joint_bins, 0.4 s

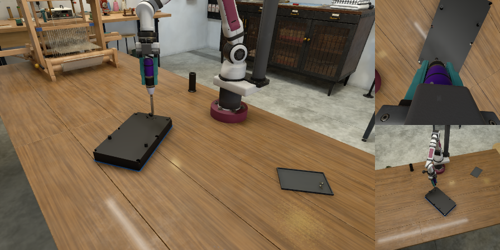R joints 27 13 109 -3 65 -101, 345 -115 213, 14 17 -98, 74 -67 -1, 34. Camera 803 615 538, -57 -64 -52, -75 66 1

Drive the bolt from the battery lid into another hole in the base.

109 150 97 121 165 45 1
